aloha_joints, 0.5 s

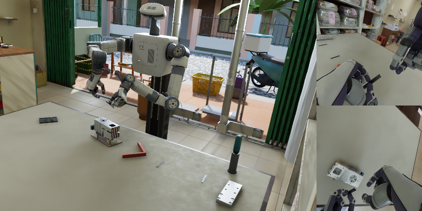R joints 88 2 -87 52 81 -102 69, 595 -6 282, -60 5 -80, 72 -39 -57, 10, tips 15 29 125, 16 65 125, 6 44 74, -10 40 66, -21 39 59. L joints 19 6 -47 112 -33 -89 118, 552 26 210, 66 -38 -64, -50 -86 0, 0, tips 18 -37 106, 19 -57 108, 6 -45 64, -10 -42 57, -22 -41 52. Torso joints 761. Base. Camera 1751 986 778, -83 -44 -34, -49 86 9
[0.328, 0.112, -0.823, 1.961, -0.573, -1.561, 2.059, 0.00, 0.018, -0.037, 0.106, 0.019, -0.057, 0.108, 0.006, -0.045, 0.064, -0.010, -0.042, 0.057, -0.022, -0.041, 0.052, 1.541, 0.043, -1.510, 0.912, 1.420, -1.780, 1.210, 0.11, 0.015, 0.029, 0.125, 0.016, 0.065, 0.125, 0.006, 0.044, 0.074, -0.010, 0.040, 0.066, -0.021, 0.039, 0.059, 0.761, 0.000, 0.000, 0.000]

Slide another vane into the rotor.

[0.328, 0.112, -0.823, 1.962, -0.572, -1.561, 2.059, 0.00, 0.019, -0.041, 0.104, 0.019, -0.054, 0.105, 0.006, -0.045, 0.064, -0.010, -0.042, 0.057, -0.021, -0.041, 0.052, 1.528, 0.018, -1.511, 0.871, 1.425, -1.782, 1.176, 0.11, 0.015, 0.029, 0.125, 0.015, 0.064, 0.125, 0.006, 0.044, 0.074, -0.010, 0.040, 0.066, -0.022, 0.039, 0.059, 0.761, 0.000, 0.000, 0.000]
